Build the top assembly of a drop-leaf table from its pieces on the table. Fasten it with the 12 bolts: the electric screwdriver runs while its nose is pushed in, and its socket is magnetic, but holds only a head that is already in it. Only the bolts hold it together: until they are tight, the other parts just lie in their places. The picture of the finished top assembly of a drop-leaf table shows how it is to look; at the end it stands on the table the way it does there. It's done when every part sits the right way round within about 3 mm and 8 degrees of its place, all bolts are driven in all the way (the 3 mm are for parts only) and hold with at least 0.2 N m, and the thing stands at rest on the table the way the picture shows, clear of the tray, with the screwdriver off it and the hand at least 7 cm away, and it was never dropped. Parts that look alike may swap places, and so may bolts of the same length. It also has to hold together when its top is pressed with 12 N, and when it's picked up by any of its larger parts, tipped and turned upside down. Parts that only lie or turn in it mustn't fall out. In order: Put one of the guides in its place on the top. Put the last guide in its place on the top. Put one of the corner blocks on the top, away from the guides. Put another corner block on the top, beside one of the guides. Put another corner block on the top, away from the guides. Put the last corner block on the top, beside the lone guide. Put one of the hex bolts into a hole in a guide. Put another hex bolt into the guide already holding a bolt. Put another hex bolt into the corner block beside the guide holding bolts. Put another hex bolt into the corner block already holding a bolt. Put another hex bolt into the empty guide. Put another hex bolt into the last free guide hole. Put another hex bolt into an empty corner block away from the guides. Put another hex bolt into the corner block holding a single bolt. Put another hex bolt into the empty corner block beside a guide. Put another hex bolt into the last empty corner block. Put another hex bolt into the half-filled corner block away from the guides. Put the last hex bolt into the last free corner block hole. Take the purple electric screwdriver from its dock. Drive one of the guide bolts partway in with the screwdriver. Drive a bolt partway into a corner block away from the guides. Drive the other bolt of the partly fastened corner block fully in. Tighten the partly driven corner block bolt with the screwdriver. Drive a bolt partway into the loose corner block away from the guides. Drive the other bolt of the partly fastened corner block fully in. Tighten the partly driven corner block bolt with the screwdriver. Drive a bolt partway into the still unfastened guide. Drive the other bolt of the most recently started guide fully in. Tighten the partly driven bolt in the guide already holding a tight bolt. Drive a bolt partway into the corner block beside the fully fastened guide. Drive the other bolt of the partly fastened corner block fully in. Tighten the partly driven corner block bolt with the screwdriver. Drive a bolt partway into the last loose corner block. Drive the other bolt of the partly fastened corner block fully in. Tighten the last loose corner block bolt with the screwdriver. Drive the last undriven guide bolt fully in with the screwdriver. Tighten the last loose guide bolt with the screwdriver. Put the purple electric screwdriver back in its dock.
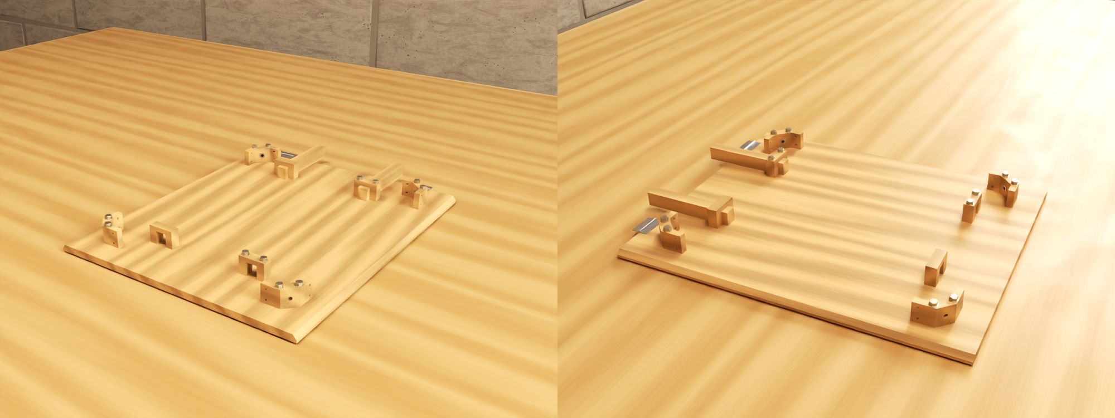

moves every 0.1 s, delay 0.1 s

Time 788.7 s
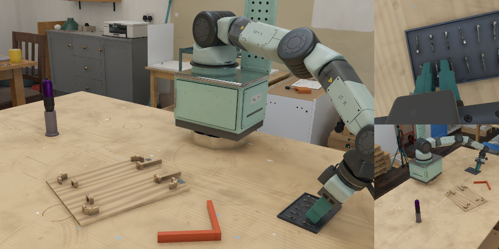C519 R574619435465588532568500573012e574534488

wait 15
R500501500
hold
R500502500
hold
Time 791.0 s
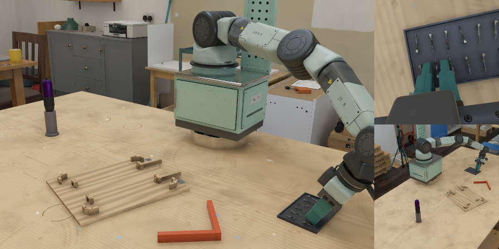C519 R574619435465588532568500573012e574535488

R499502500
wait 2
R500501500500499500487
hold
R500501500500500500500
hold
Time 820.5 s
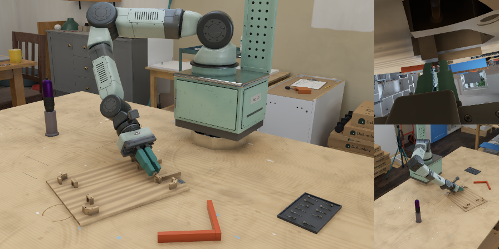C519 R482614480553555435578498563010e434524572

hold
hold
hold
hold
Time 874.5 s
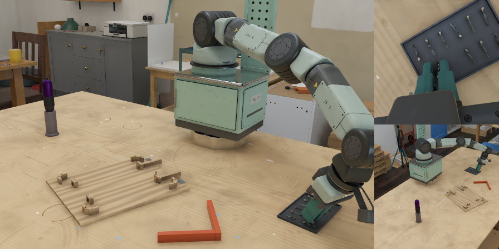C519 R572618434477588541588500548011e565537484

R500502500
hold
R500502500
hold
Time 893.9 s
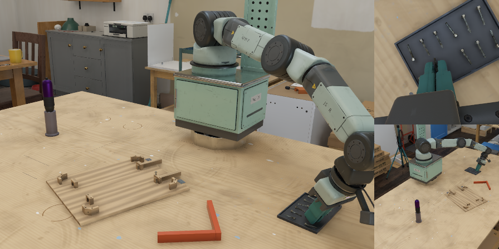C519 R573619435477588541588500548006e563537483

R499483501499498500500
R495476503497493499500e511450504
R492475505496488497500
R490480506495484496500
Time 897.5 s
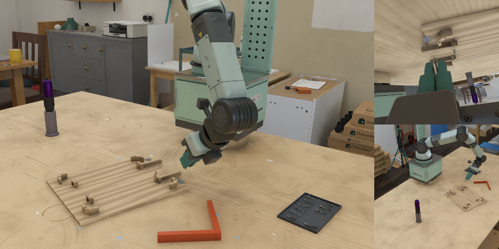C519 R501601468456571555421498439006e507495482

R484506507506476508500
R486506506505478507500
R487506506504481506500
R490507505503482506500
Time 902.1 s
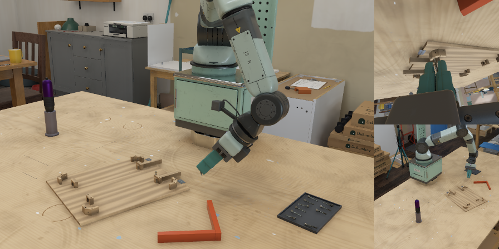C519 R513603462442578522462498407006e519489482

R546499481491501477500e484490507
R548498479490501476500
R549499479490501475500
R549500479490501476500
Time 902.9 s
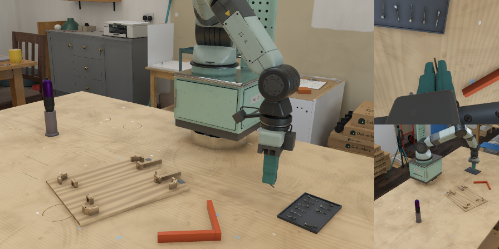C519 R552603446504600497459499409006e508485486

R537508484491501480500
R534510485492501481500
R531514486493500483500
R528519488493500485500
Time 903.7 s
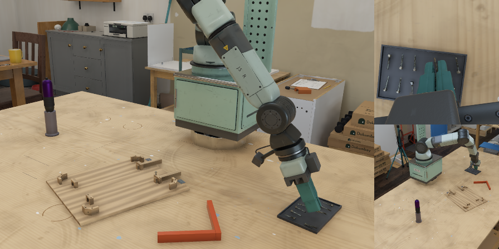C519 R575615436542589480457499410006e507501480

R499507500
hold
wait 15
R500501500
hold
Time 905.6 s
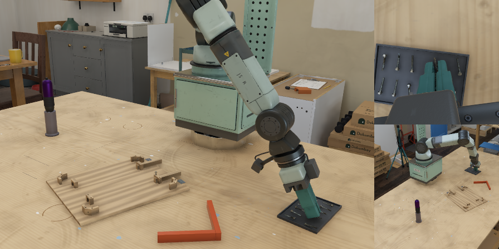C519 R575618436542588480457500410006e508503479

R500501500
R500501500
hold
R500501500
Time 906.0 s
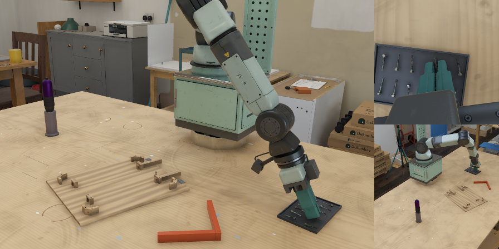C519 R575618436542588480457500410006e508504479

R500502500
hold
hold
R500501500
hold
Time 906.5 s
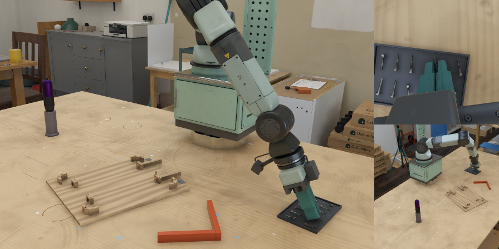C519 R575619436542588480457500410006e508504479

R500501500
R500501500
R500502500
hold
hold
hold
hold
hold
R500501500
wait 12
Re514492500
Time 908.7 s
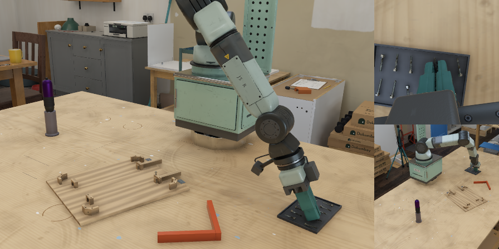C519 R575619436542588480457500410006e508505478

hold
R500500500
R500500500500500500514
R500499500500500500507
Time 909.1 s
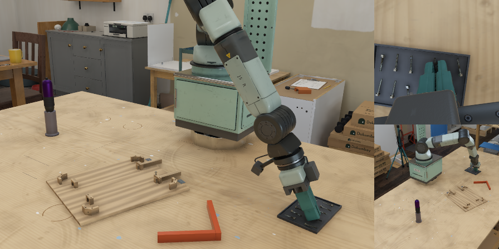C519 R575619436542588480457500410006e512502478

hold
hold
hold
hold
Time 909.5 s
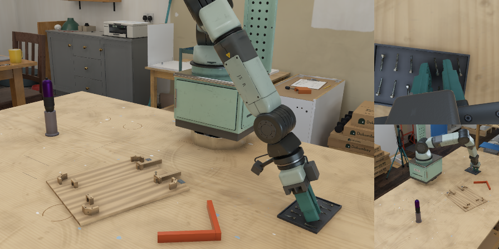C519 R575619436542588480457500410020e512502478

hold
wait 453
R500495500
R500486500
R500482500
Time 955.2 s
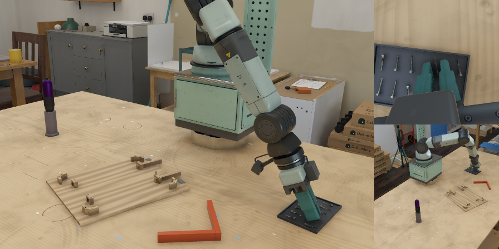C519 R575619436542588480457500410013e512502479

R500487500499499498500
R500493501499498496500
R501496500498497495500
R502497500498497496500
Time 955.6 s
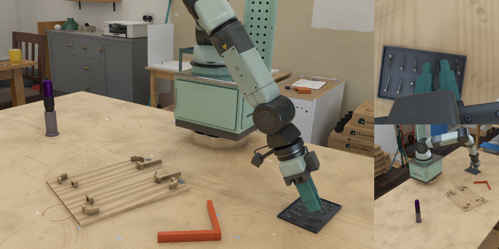C519 R575613436545587479459500409013e508499480

hold
R500499500500500499500
hold
R500500500
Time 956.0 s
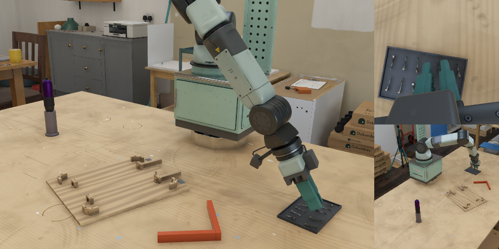C519 R576612436548585479461500408013e504501480

hold
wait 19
R500501500500500499500
R500503500498500496500
R500506499497500493500
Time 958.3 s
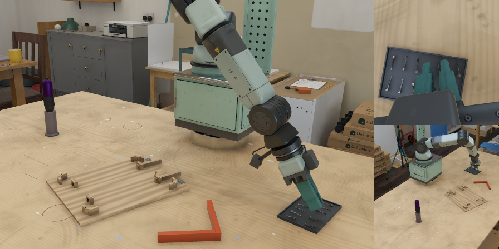C519 R576612436549585479461500408013e503501480

R499510500496499489500
R499512500495499488500
R498511500496500492500
R500506500
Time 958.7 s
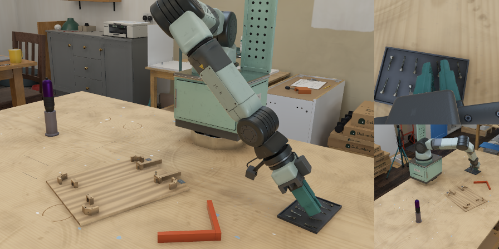C519 R575616436560576475461500408013e494512481

R500504500
hold
hold
hold
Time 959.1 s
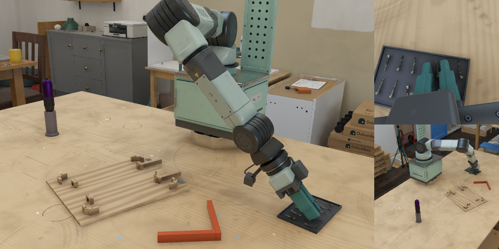C519 R575618436561574474461499408013e492515481

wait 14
R500501500
hold
R500502500
hold
hold
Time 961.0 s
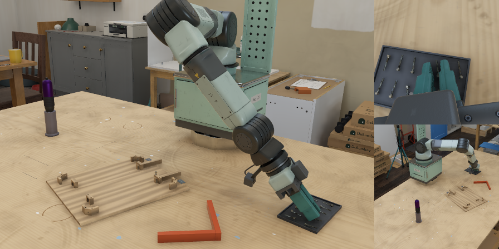C519 R575618436561574474461499408013e493515481

R500501500
hold
R500502500
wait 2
R500501500
hold
R500501500500500500487
hold
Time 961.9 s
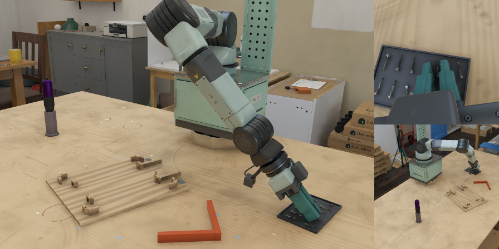C519 R575619436562574474461500408013e492515481

hold
hold
hold
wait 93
R500496500
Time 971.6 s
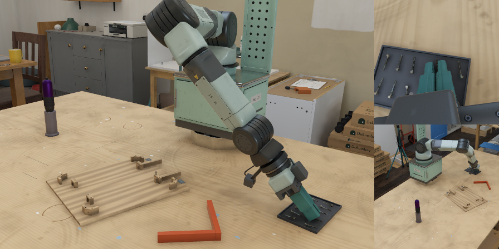C519 R575619436562574474461500408006e492515481

R499489500
R493477503501500503500
R484468507503500506500
R475468510505500511500
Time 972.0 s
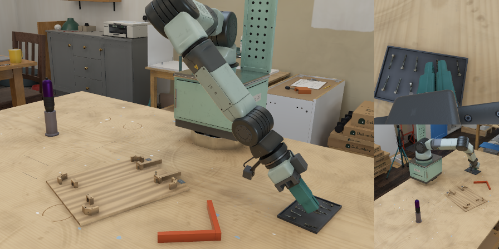C519 R574612437560576474461499408006e492510482

R469475513506499515500e505453514
R464482516507499517500
R458486518508499520500
R454489519509499521500e515464513
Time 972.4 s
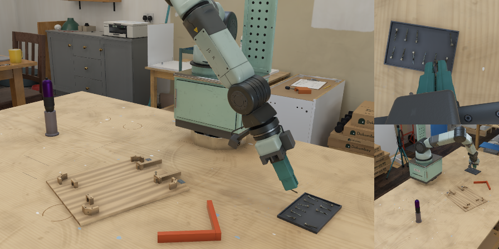C519 R560603442543589482462499408006e493491487

R451491520510499523500
R451494521510500523500
R452496521509499523500
R452498521509499523500
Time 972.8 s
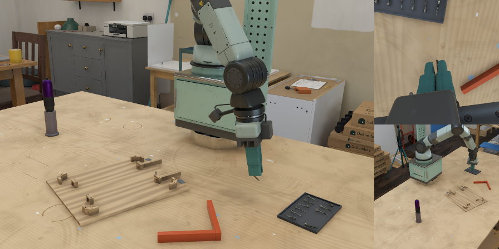C519 R540599451513599494463500407006e500478493

R452499522510499524500
R452500521510499524500e518496498
R451501521509499524500
R452503520509500523500
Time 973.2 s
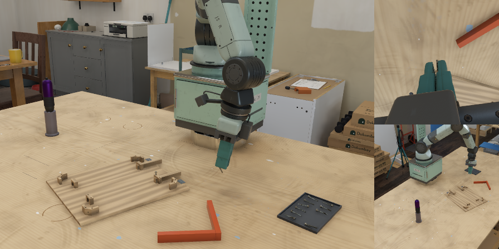C519 R521599459481598507464500407006e508473494

R453504520509500523500
R455506519508499522500
R459508518507499520500
R465511515506499518500
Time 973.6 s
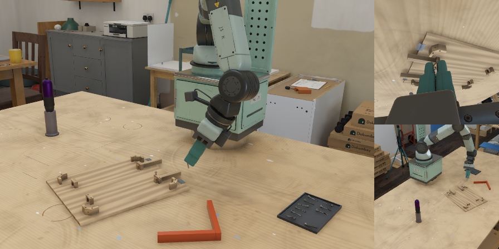C519 R502600468452586518464500407006e514476490

R472514512506499515500
R481513507504499511500
R491510504502500506500
R497506501
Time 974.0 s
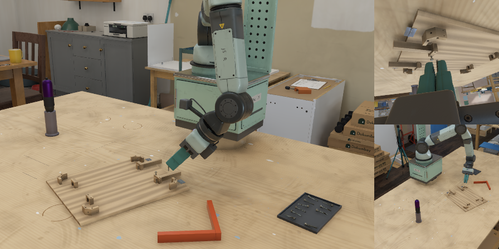C519 R492605472437574523465500406006e519484485

R499503500500500501500
hold
R501500500
hold
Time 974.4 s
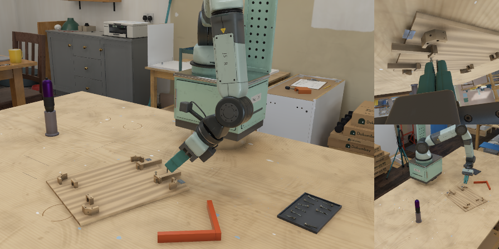C519 R492606472436573524465500406006e520486484

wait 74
R498500501501499500500
R493500504503497499500
R488503506504495498500
R487507507505494498500
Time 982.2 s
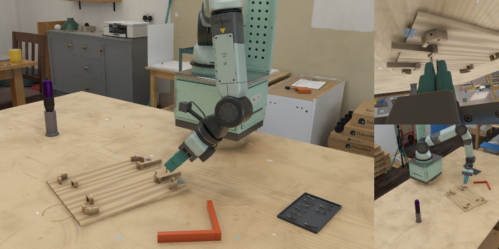C519 R491606473436573524467502406006e519486484

R489510506505495499500
R494509504
R498506501
R500503500
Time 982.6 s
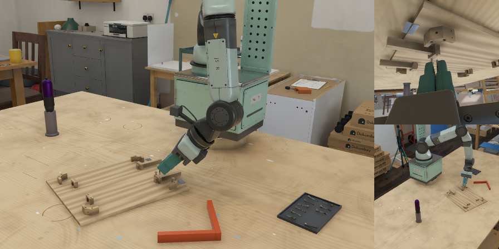C519 R486610475436573524473508404006e517489483

R500502500
hold
hold
hold
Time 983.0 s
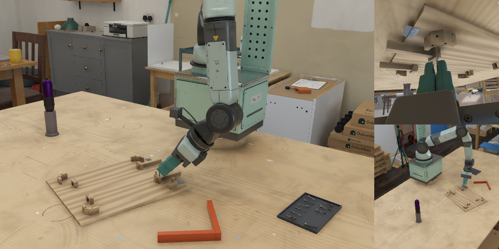C519 R486611475436573524473508404006e517489482

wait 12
R500500500499498501500
R501500500499496501500
hold
hold
hold
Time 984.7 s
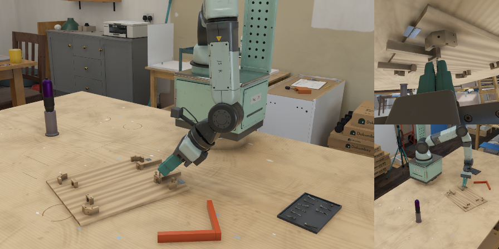C519 R487611475434573521476507403006e519489482

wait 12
R500501500
hold
R500501500
R500501500
hold
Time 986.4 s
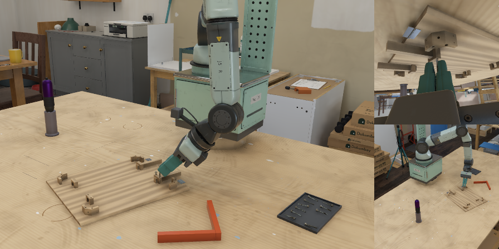C519 R487611475435573521476506403006e519489482

R500501500
R500501500
hold
R500501500
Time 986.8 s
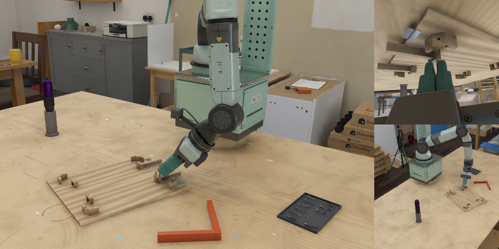C519 R487611475435573521476507403006e519490482

hold
R500501500
hold
hold
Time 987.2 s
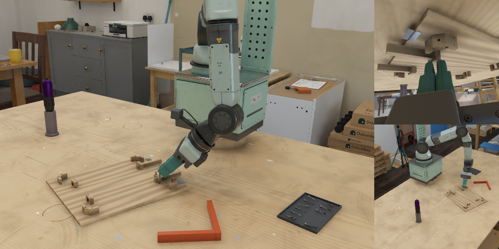C519 R487612475435573521476506403006e519490482

hold
hold
hold
Re510500499
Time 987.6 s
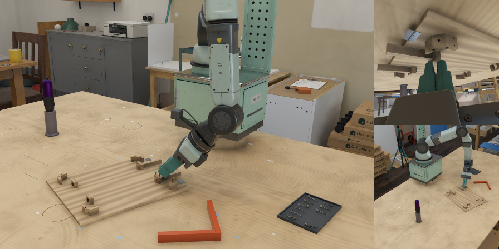C519 R487612475435573521476506403006e519490482

hold
hold
hold
hold
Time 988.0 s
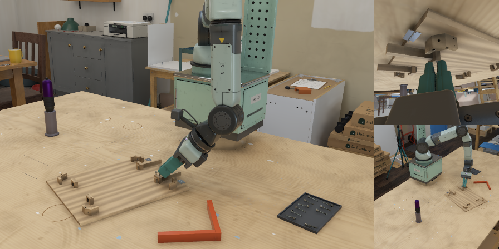C519 R487612475434573521476507403006e521490482

hold
hold
hold
hold
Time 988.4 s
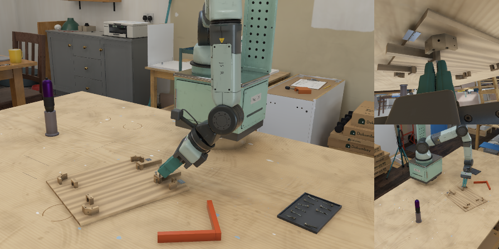C519 R487612475434573521476507403006e521490482

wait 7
R500501500
R500502500500501500500
R500503501
R500504501500501500500
R500504500500501499500
